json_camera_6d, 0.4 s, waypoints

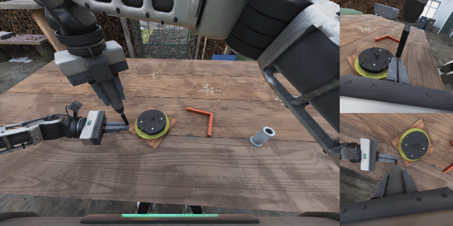R -150 -42 304, 0 64 76, 81 -45 37, 31. L -160 50 410, 96 2 28, 17 75 -64, 2. Base. Head 0 50. Camera 452, 0 -64 -77
{"right": {"position": [-0.150, -0.042, 0.304], "rotation": [-0.581, -0.621, 0.527, 0.814, -0.446, 0.372], "gripper": 0.031}, "left": {"position": [-0.160, 0.050, 0.410], "rotation": [0.221, -0.657, -0.721, 0.170, 0.754, -0.635], "gripper": 0.002}, "base": [0.000, 0.000, 0.000], "head": [0.000, 0.874]}

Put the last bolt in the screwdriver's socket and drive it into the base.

{"right": {"position": [-0.151, -0.042, 0.303], "rotation": [-0.581, -0.621, 0.527, 0.814, -0.447, 0.372], "gripper": 0.021}, "left": {"position": [-0.160, 0.041, 0.401], "rotation": [0.221, -0.656, -0.721, 0.170, 0.754, -0.634], "gripper": 0.003}, "base": [0.000, 0.000, 0.000], "head": [-0.001, 0.872]}
